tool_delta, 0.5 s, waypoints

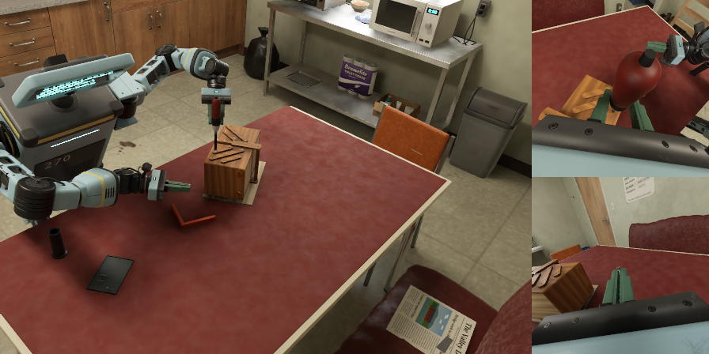R -186 966 1231, 99 10 7, 7 0 -100, 2. L -114 862 1515, 6 68 -73, -100 1 -8, 33. Base. Camera 1174, 5 59 81, 100 -8 0

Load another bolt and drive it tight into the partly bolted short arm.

R500500499500500500498 L501498502499499500490 B499500500
